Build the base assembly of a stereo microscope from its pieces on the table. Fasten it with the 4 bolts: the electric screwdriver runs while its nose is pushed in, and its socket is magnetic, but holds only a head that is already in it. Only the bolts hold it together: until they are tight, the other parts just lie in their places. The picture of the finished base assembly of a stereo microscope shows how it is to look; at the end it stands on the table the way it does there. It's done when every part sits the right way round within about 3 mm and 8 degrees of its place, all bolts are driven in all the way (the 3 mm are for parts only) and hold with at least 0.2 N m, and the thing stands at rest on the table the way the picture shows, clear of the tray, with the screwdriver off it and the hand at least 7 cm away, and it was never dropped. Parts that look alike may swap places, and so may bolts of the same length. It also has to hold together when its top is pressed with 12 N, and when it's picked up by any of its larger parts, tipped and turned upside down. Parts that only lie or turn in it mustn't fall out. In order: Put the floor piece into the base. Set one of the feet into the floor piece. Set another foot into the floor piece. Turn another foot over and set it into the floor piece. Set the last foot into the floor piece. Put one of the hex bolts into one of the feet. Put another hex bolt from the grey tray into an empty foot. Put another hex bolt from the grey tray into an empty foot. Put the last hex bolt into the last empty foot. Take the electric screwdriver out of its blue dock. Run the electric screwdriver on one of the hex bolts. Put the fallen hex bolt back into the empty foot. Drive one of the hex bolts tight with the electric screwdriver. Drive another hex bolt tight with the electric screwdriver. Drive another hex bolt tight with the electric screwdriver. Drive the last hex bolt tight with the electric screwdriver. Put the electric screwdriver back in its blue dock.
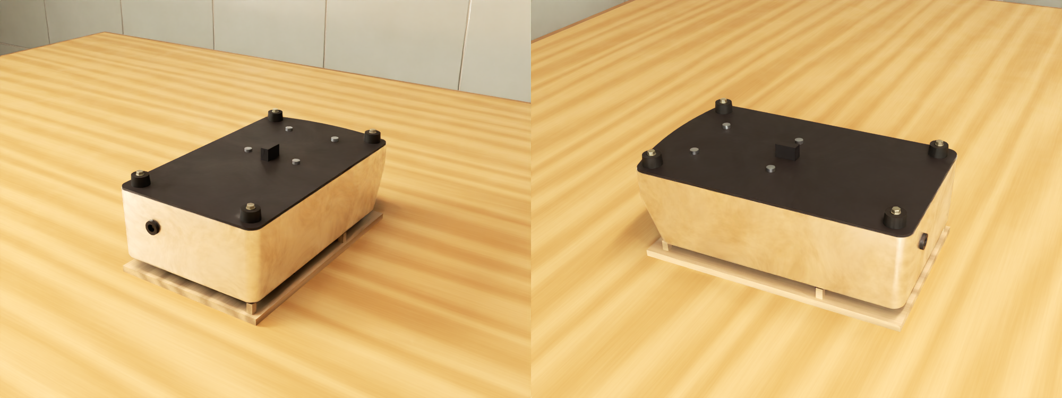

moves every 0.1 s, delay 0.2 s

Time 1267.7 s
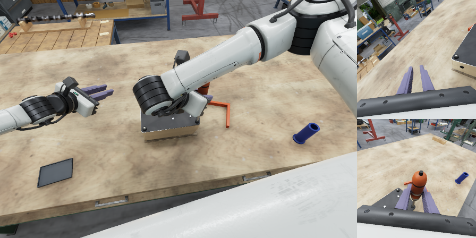C556 R524600344550562560576500435032e559533322 L431618369529551581581532451022e383553252 E484555

hold
hold
hold
hold
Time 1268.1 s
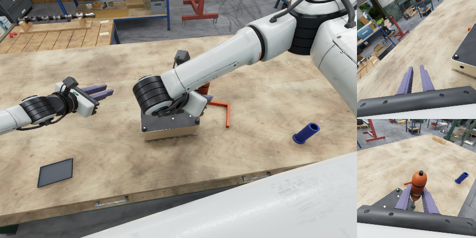C556 R524600344550562560576500435032e559533322 L431618369529551581581532451022e383553252 E484555

hold
hold
hold
hold
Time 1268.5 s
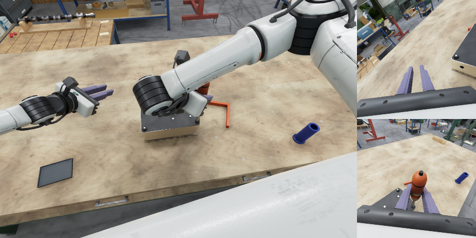C556 R524600344550562560576500435032e559533322 L431618369529551581581532451022e383553252 E484555

hold
hold
hold
hold
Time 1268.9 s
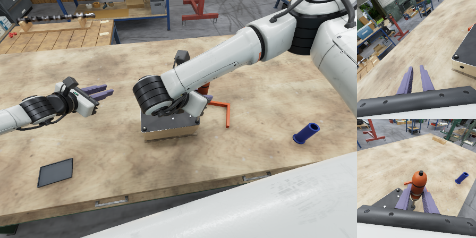C556 R524600344550562560576500435032e559533322 L431618369529551581581532451022e383553252 E484555

hold
hold
hold
hold
